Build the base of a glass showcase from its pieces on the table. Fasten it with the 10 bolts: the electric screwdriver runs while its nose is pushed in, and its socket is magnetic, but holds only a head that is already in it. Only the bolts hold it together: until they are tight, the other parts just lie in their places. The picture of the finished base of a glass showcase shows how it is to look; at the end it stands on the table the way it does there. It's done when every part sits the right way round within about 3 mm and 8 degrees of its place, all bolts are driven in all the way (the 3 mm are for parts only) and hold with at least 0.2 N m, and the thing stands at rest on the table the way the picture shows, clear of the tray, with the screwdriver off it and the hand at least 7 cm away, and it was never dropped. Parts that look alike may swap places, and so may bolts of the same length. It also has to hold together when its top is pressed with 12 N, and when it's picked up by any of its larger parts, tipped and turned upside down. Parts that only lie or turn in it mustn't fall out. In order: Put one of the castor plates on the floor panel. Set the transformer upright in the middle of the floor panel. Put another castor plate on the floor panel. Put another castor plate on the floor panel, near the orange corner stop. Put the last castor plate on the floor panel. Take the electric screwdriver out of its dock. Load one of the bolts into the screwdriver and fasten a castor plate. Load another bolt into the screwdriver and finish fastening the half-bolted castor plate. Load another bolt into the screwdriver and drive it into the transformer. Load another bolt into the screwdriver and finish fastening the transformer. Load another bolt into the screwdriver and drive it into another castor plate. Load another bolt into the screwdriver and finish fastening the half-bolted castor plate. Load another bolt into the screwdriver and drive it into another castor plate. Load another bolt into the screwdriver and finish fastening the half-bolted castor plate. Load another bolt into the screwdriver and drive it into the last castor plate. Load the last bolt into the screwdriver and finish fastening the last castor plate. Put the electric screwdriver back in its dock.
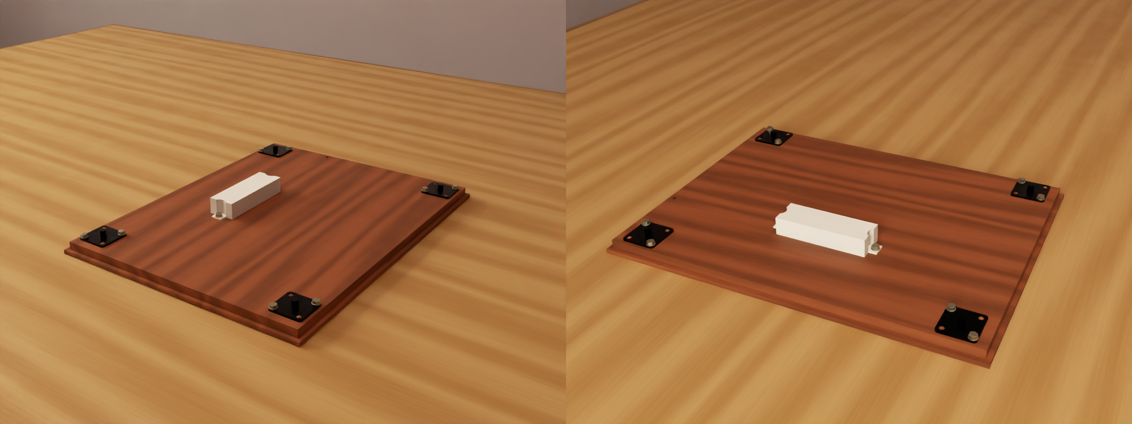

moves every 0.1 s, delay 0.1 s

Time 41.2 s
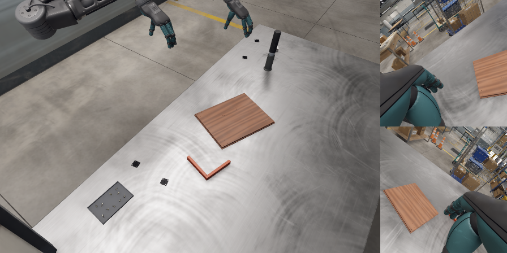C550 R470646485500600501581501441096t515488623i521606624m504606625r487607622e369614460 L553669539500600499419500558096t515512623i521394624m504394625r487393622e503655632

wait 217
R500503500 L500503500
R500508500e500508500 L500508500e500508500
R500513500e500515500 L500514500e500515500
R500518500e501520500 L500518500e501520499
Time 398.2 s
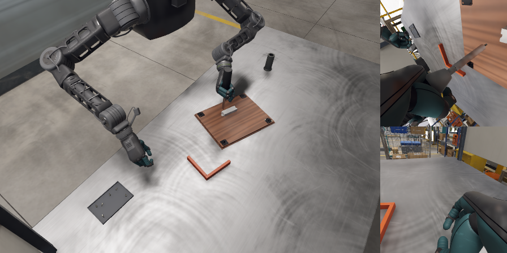C550 R458721389545589511521501402006t517532606i518562608m506544574r490540566e365665469 L546698452565525428575467557000t536436603i520466573m506466572r491470568e580680575

R457521475500525509500e507519509 L496509501t498490494
R458522476501526508500 L498507501
R457521477502527507500 L499506500
R458520478502527506500 L500505500
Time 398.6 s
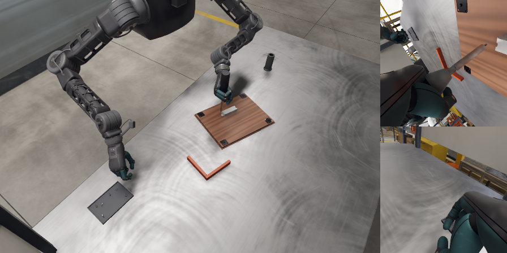C550 R439729378534594496486501401006t517532606i518562608m506544574r490540566e367673474 L545703452565525428576467556000t537436603i520466573m506466572r491470568e578683576

R463518481502524505500e512514497 L501503500
R471514485501520504500 L501502500
R479511489501514503500
R487508493501509501500
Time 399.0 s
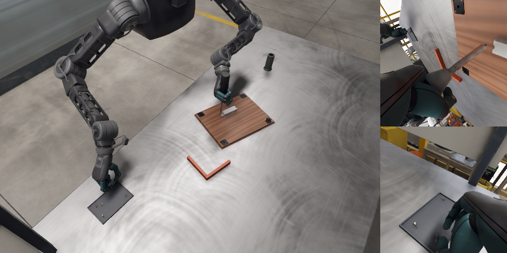C550 R423735370525596487453500412006t517532606i518562608m506544574r490540566e372678473 L545704452565525428576467556000t537436603i520466573m506466572r491470568e578683577

R494504497
R499502499
R500501500500500501500
hold
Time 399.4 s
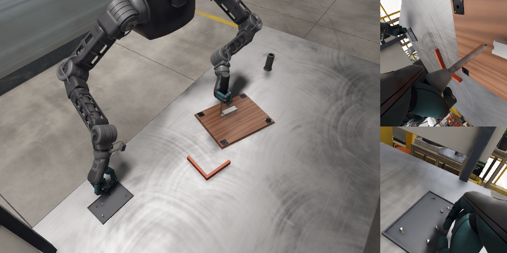C550 R419738368523596486446501416006t517532606i518562608m506544574r490540566e373680472 L545705452565525428576467556000t537436603i520466573m506466572r491470568e578683577

hold
hold
hold
Lm500490481
hold
Lt497490493
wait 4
Lt497490495
hold
hold
hold
L501501500
L502503499500501501500
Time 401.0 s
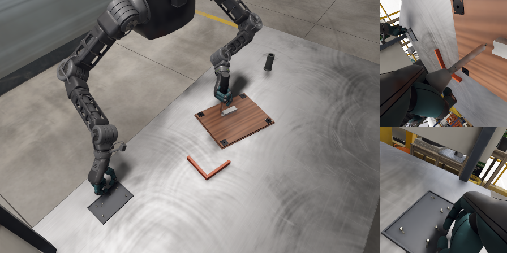C550 R419738368522597486446500416006t517532606i518562608m506544574r490540566e374680472 L545705452565525428576467556000t537436603i520466573m505466572r491470568e578683577

L504505499499500501500
L505505500499500501500i501491483
L504504500
L502504500
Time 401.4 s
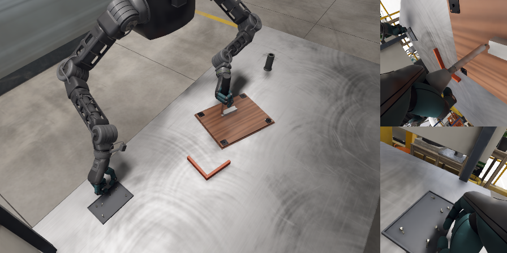C550 R419738368522597486446500416006t517532606i518562608m506544574r490540566e374680472 L546707452564524427576469557000t537436603i519466573m505466572r491470568e577684578

L501503500
L501502500t496489493
L501501500
L501502501
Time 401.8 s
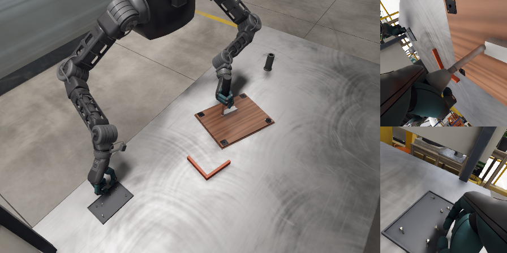C550 R419738368522597486446500416006t517532606i518562608m506544574r490540566e374680472 L547708452564524427576469557000t536436603i519466573m505466572r491470568e577684579

L500503501500500500500
L500504500
R500500500 L500504500i502491483
Lt497489492m501490481
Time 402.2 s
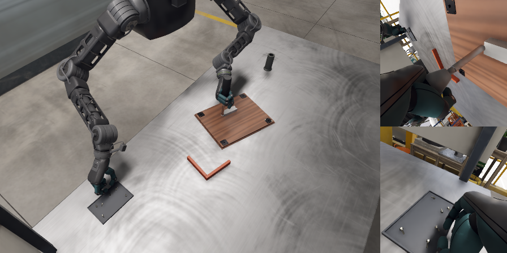C550 R419738368522597486446500416006t517532606i518562608m506544574r490540566e374680472 L547709452564525427576469557000t536436603i519466573m505466572r491470568e577685579

hold
hold
hold
hold
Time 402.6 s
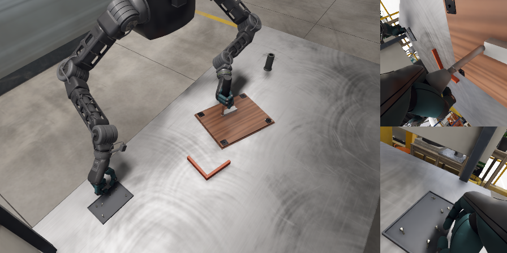C550 R419738368522597486446500416006t517532606i518562608m506544574r490540566e374680472 L547709452564525427576469556000t536435602i519466573m505466572r491470568e577685579

hold
Lt498490494
hold
hold
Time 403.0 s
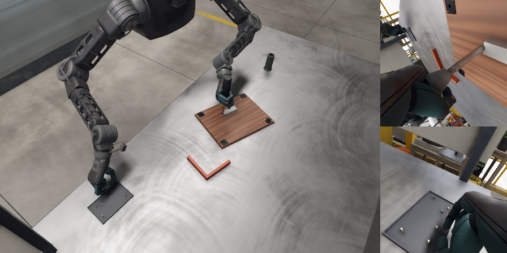C550 R420738368522597486446500416006t517532606i518562608m506544574r490540566e374680472 L547709452564525427576469556000t537435602i519466573m506466572r491470568e577684579

hold
Lt497490494
hold
L500501502
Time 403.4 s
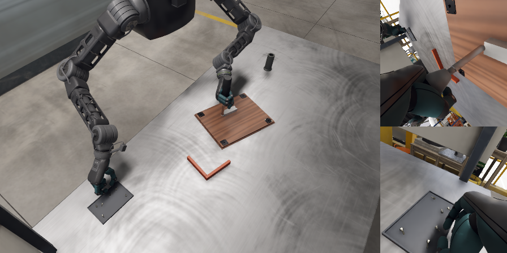C550 R419738368522597486446500416006t517532606i518562608m506544574r490540566e374680472 L547709452564525427576469556000t537436602i519466573m506466572r491470568e577684579

L501498503
L501498502
hold
L500502500
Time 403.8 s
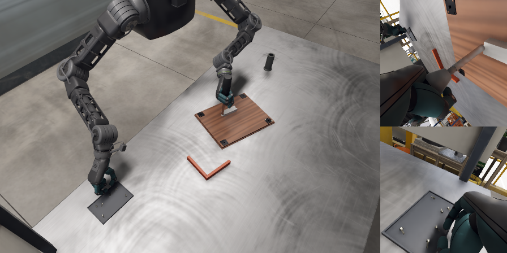C550 R419738368522597486446500416006t517532606i518562608m506544574r490540566e374680472 L547708453564525427576469557000t537436603i519466573m506466572r491470568e577684580

L500505500
hold
L500504500
Li502491482
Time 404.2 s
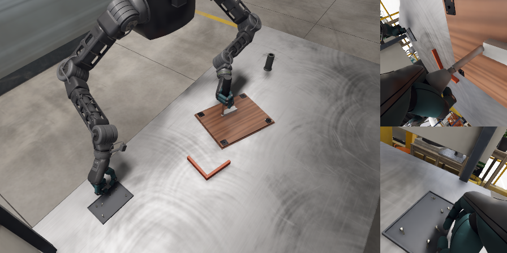C550 R420738368522597486446500416006t517532606i518562608m506544574r490540566e374680472 L547709453564525427577469556000t537436603i519466573m506466572r491470568e577685580

L500503501
hold
hold
hold
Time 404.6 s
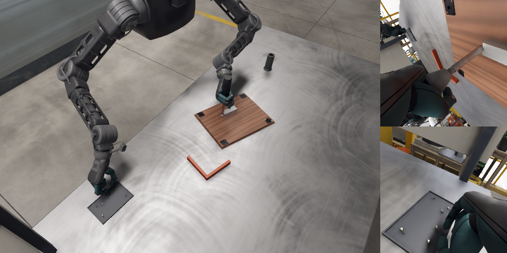C550 R420738368522597486446500416006t517532606i518562608m506544574r490540566e374680472 L547709453564525427577469556000t537436603i519466573m506466572r491470568e577684580

hold
hold
hold
hold
